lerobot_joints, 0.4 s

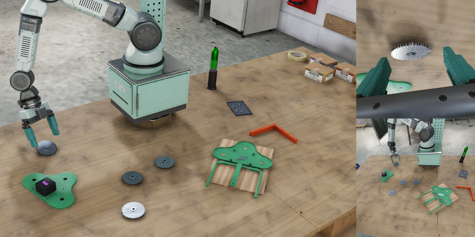R joints 110 56 13 109 16 28 -137, 3 -440 809, 35 13 -93, -34 94 0, 88. Camera 1353 -860 1736, -68 51 -52, 57 82 5
{"j1.pos": 110.5, "j2.pos": 56.3, "j3.pos": 13.5, "j4.pos": 109.0, "j5.pos": 16.0, "j6.pos": 28.1, "j7.pos": -136.5, "grip.pos": 94}

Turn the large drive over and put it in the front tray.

{"j1.pos": 109.3, "j2.pos": 56.6, "j3.pos": 13.9, "j4.pos": 109.4, "j5.pos": 16.3, "j6.pos": 27.1, "j7.pos": -135.6, "grip.pos": 94}
